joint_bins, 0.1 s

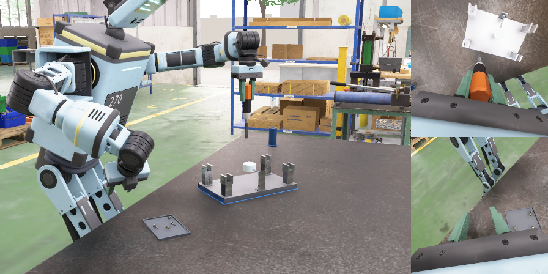R joints 111 79 -115 89 -55 94 -133, 312 -454 128, -50 49 -71, 70 71 0, 45. L joints 117 22 -80 78 -88 103 13, 561 119 316, 1 -1 -100, -69 -73 0, 30. Torso joints 445. Base. Camera 878 -1565 558, -27 94 -22, 96 27 0

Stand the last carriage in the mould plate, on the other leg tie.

128 128 128 128 128 128 128 104 128 128 128 128 128 128 128 0 128 125 117 128
